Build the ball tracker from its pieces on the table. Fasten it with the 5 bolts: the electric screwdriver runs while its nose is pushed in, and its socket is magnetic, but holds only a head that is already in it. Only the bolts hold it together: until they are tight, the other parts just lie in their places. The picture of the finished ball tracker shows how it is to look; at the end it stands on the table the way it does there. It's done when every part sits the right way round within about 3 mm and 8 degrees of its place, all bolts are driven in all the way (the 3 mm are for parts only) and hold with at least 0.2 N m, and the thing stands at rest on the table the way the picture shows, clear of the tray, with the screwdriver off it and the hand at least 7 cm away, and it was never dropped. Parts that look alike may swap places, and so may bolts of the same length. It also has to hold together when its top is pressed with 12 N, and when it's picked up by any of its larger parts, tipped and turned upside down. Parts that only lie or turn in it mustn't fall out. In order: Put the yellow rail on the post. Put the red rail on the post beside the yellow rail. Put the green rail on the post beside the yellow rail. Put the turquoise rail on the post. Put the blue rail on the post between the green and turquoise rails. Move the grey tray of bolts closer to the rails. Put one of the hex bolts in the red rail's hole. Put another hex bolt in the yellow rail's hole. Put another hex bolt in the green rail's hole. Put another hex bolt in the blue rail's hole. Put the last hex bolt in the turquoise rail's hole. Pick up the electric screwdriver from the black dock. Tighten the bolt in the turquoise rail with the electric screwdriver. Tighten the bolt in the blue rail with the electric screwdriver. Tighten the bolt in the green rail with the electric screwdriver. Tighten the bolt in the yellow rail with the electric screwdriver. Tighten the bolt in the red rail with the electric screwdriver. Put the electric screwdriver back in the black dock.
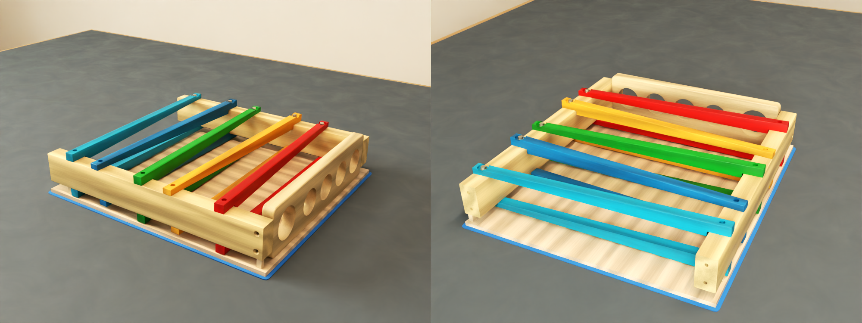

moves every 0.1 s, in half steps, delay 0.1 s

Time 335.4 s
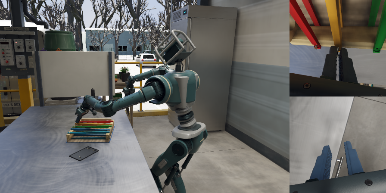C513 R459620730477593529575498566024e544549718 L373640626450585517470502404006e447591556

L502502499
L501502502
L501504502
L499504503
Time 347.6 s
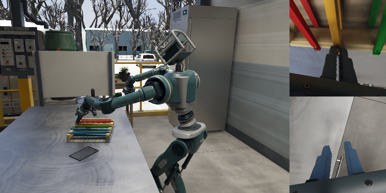C513 R459620730477593529575498566024e544549718 L373641626450585517470502404006e446586555

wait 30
L500502500
hold
L500500500499500498508
hold
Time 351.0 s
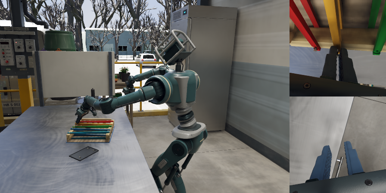C513 R459620730477593529575498566024e544549718 L373641626450585517470502404006e446586555

hold
hold
hold
L502496499
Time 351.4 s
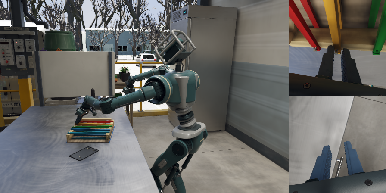C513 R459620730477593529575498566024e544549718 L373641626451585517470502404014e446586556

L504490498
L507478497
L511468495
L514458487501498497500
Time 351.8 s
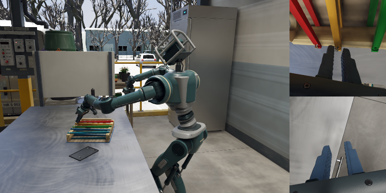C513 R459620730477593529575498566024e544549718 L375638625451585517470502405014e445585555

L517456476500496491510
L522458463499494485500
L526468452499490479500
L528478438500488471500
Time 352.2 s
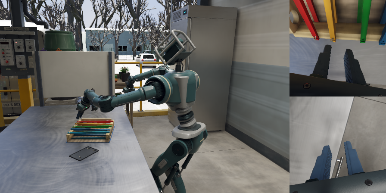C513 R459620730477593529575498566024e544549718 L379629619457589515474504404024e445581549

L530486428499486465500
L533492422498484463500
L536498423498482463500
L534504424500484462500
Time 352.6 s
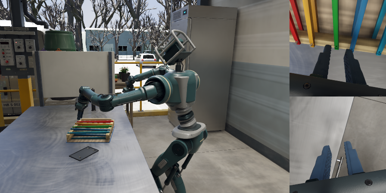C513 R459620730477593529575498566024e544549718 L386626605477597511486508401024e447578541

L532508424500484462500
L534510424498484463500
L537512424499484465500
L538514422499484465500
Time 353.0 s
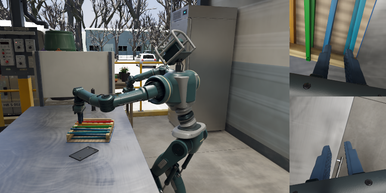C513 R459620730477593529575498566024e544549718 L394628589502599510500510400024e449576534

L538516422498482463500
L536520423500482462500
L534524424500484462500
L534530424498484463500
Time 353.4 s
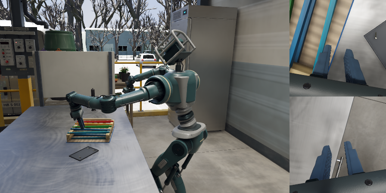C513 R459620730477593529575498566024e544549718 L402632573527596512515508401024e452576528

L533534426499484465500
L532538433500486467500
L529540441500488471500
L527546456498490477500
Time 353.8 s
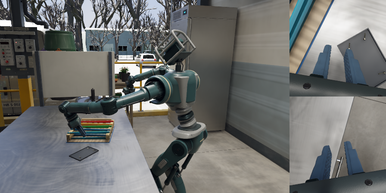C513 R459620730477593529575498566024e544549718 L410639558548586516527503404024e454578526

L523550469498492483500
L519550484
L513544496498498496500
L510532502499500498500
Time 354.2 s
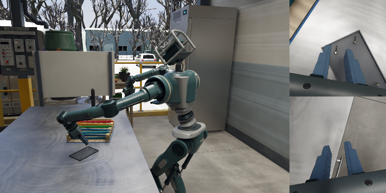C513 R459620730477593529575498566024e544549718 L415649552556581518532499405024e454582526

L504520503
hold
hold
hold
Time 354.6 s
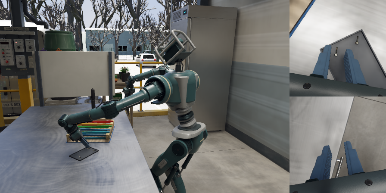C513 R459620730477593529575498566024e544549718 L416652553556581518532499405024e454584527

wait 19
L500500500500500500493
L502502499
L503506501501500502493
L504510503501498502500
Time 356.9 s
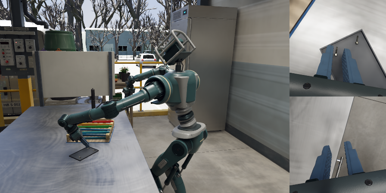C513 R459620730477593529575498566024e544549718 L416652553556581518532499405017e454584527

L502512504
L501512502498498501500
L501510502
L500508500
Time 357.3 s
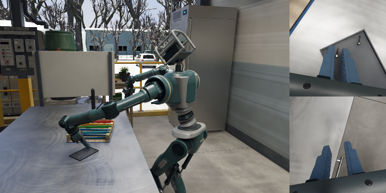C513 R459620730477593529575498566024e544549718 L416655553555581518533499406012e455585527

L500506500
hold
hold
L500500500500500500496
